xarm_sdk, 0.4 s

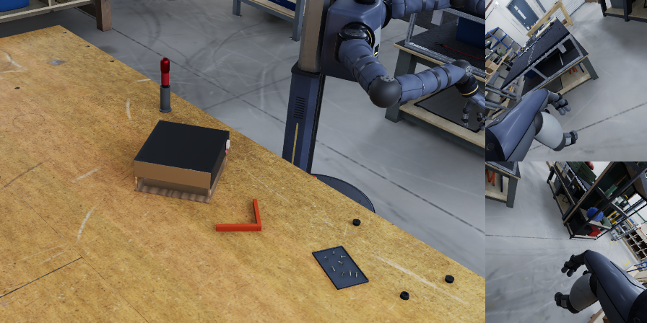R 525 -210 172, 0 -1 -100, 93 36 -1, 40, tips 15 19 124, 24 74 126, 6 74 125, -10 40 66, -21 39 60. L 662 324 190, 0 0 -100, -28 -96 0, 40, tips 15 -19 125, 23 -75 125, 6 -74 125, -10 -40 66, -21 -39 60. Base. Camera 426 -2188 1152, -28 79 -55, 92 38 6
right.set_servo_cartesian([524.6, -210.5, 172.3, -179.6, 0.4, 111.4])
right.set_gripper_position(356)
right.move_thumb(15.3, 19.2, 124.1)
right.move_index(23.6, 74.3, 125.6)
right.move_middle(6.5, 74.5, 125.4)
right.move_ring(-9.8, 40.4, 66.1)
right.move_little(-21.0, 38.7, 59.8)
left.set_servo_cartesian([661.5, 324.2, 189.8, 179.7, 0.1, -16.1])
left.set_gripper_position(353)
left.move_thumb(15.1, -19.5, 124.6)
left.move_index(23.5, -74.6, 125.3)
left.move_middle(6.3, -74.1, 125.4)
left.move_ring(-9.8, -40.1, 65.9)
left.move_little(-21.3, -38.8, 59.7)
base.move(0.0, 0.0, 0.0)

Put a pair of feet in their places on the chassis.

right.set_servo_cartesian([507.8, -243.3, 173.0, -180.0, 0.3, 107.7])
right.set_gripper_position(358)
right.move_thumb(15.0, 19.7, 124.2)
right.move_index(23.6, 73.8, 125.6)
right.move_middle(6.4, 74.0, 125.4)
right.move_ring(-9.9, 40.4, 65.8)
right.move_little(-20.7, 38.7, 60.0)
left.set_servo_cartesian([678.7, 280.7, 191.2, 179.9, 0.2, -19.8])
left.set_gripper_position(355)
left.move_thumb(15.4, -19.7, 124.6)
left.move_index(23.5, -74.7, 125.3)
left.move_middle(6.3, -74.3, 125.4)
left.move_ring(-9.9, -40.1, 66.0)
left.move_little(-21.2, -39.1, 60.0)
base.move(8.0, 0.0, -0.2)
